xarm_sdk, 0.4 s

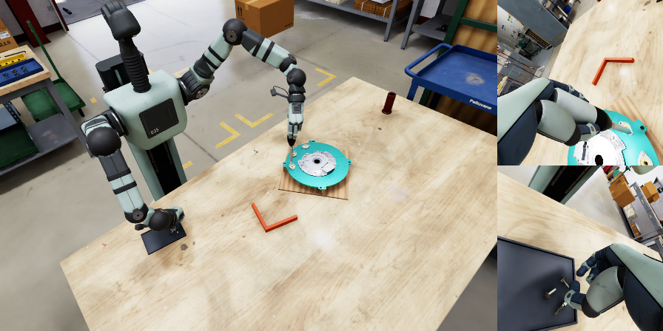R 422 -170 23, 0 0 -100, -68 73 0, 3, tips 15 28 91, 15 51 92, 5 36 62, -8 34 56. L 517 343 214, 0 -5 -100, -74 67 -4, 27, tips 12 -19 104, 20 -59 105, 5 -59 105, -8 -36 47. Base. Camera 1124 -329 983, -56 41 -72, 65 75 -7
right.set_servo_cartesian([422.2, -170.1, 22.9, -180.0, -0.1, -136.9])
right.set_gripper_position(30)
right.move_thumb(14.5, 28.1, 90.7)
right.move_index(15.1, 50.9, 92.0)
right.move_middle(5.1, 36.2, 62.2)
right.move_ring(-8.3, 33.5, 55.6)
left.set_servo_cartesian([517.4, 343.2, 214.2, -177.9, -2.1, -131.9])
left.set_gripper_position(282)
left.move_thumb(12.3, -19.2, 104.4)
left.move_index(19.9, -58.6, 105.1)
left.move_middle(5.1, -58.5, 105.3)
left.move_ring(-8.5, -36.0, 47.1)
base.move(0.0, 0.0, 0.0)

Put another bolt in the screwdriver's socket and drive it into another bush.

right.set_servo_cartesian([422.0, -170.2, 23.0, -180.0, -0.1, -136.9])
right.set_gripper_position(31)
right.move_thumb(14.7, 27.7, 90.0)
right.move_index(15.7, 51.1, 92.0)
right.move_middle(5.1, 36.2, 62.4)
right.move_ring(-8.3, 33.6, 55.9)
left.set_servo_cartesian([519.2, 344.0, 212.5, -177.9, -2.1, -131.9])
left.set_gripper_position(123)
left.move_thumb(15.3, -47.2, 93.4)
left.move_index(17.2, -43.7, 100.1)
left.move_middle(4.8, -45.5, 100.2)
base.move(0.0, 0.1, 0.0)
